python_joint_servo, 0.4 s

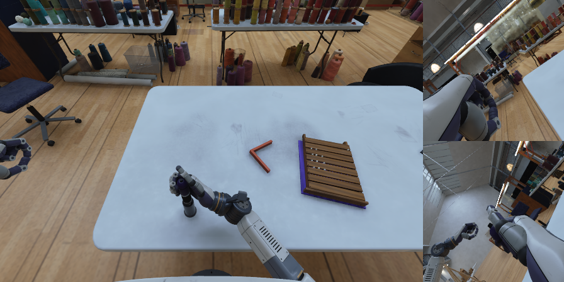R joints -4 8 -35 99 121 -46 -19, 335 124 211, -43 86 25, 90 39 21, 0, tips 65 96 78, 23 56 90, 5 52 85, -12 49 81, -30 51 78. L joints -34 34 57 132 69 -50 -11, 398 478 303, 58 0 -82, -82 0 -58, 0, tips 18 -41 106, 20 -52 107, 7 -45 62, -10 -43 56, -22 -42 51. Torso joints 737. Base. Head 0 49. Camera 128 0 684, 65 0 -76, 0 -100 0
right.servo_j([-0.063, 0.148, -0.606, 1.729, 2.112, -0.795, -0.336])
right.gripper.move(0.000)
right.move_thumb(0.065, 0.096, 0.078)
right.move_index(0.023, 0.056, 0.090)
right.move_middle(0.005, 0.052, 0.085)
right.move_ring(-0.012, 0.049, 0.081)
right.move_little(-0.030, 0.051, 0.078)
left.servo_j([-0.593, 0.598, 0.989, 2.298, 1.210, -0.870, -0.183])
left.gripper.move(0.000)
left.move_thumb(0.018, -0.041, 0.106)
left.move_index(0.020, -0.052, 0.107)
left.move_middle(0.007, -0.045, 0.062)
left.move_ring(-0.010, -0.043, 0.056)
left.move_little(-0.022, -0.042, 0.051)
torso.move(0.737)
base.move(0.000, 0.000, 0.000)
head.move(0.001, 0.862)

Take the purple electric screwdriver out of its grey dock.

right.servo_j([-0.056, 0.147, -0.612, 1.731, 2.103, -0.788, -0.332])
right.move_thumb(0.064, 0.096, 0.080)
right.move_index(0.022, 0.052, 0.086)
right.move_middle(0.005, 0.049, 0.081)
right.move_ring(-0.012, 0.047, 0.077)
right.move_little(-0.030, 0.050, 0.077)
left.servo_j([-0.593, 0.598, 0.988, 2.297, 1.210, -0.870, -0.184])
left.move_thumb(0.019, -0.046, 0.103)
left.move_index(0.020, -0.048, 0.105)
left.move_little(-0.021, -0.041, 0.051)
head.move(0.004, 0.862)
